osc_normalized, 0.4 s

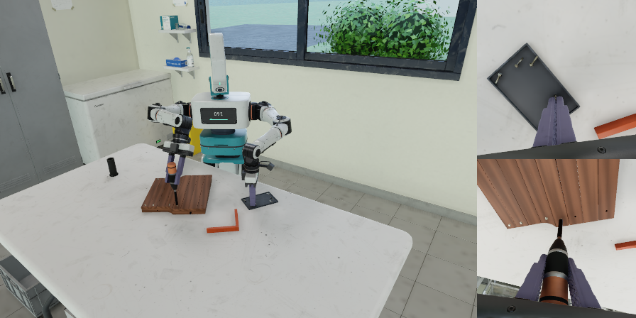R 696 -104 165, 52 -15 -84, 26 96 0, 36. L 611 232 15, 0 0 -100, 100 -2 0, 2. Base. Camera 1914 384 875, -89 -14 -44, -14 99 -4

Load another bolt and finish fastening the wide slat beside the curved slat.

[-0.002, -0.004, -0.002, 0.000, 0.000, 0.000, 1.00, -0.001, -0.006, 0.057, 0.000, 0.000, 0.000, 0.99, 0.000, 0.000, 0.000]
